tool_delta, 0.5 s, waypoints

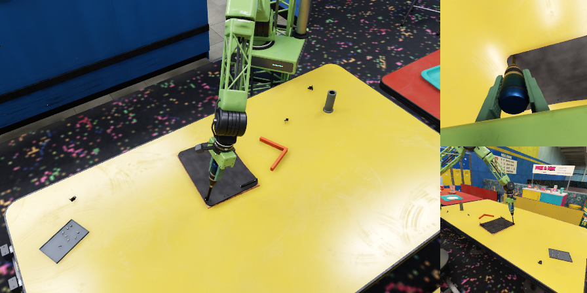R -51 1062 841, -24 96 -12, -46 -1 89, 36. Base. Camera 1971, -2 73 68, 100 3 0

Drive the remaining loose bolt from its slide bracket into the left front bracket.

R486500500501508500490
